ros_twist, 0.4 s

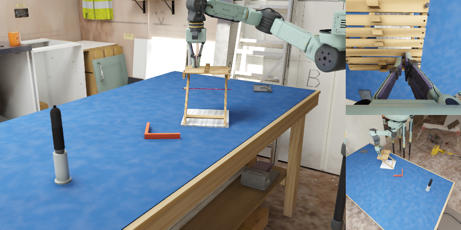R 744 179 222, 0 0 -100, 89 46 0, 5. Base. Camera -122 1554 529, 56 -77 -32, -81 -58 -1

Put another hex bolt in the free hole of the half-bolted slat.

twist: {linear: {x: -0.001, y: -0.001, z: 0.018}, angular: {x: 0.00, y: 0.00, z: 0.00}}
gripper: {position: 0.000}
cmd_vel: {linear: {x: 0.000, y: 0.000}, angular: {z: 0.000}}
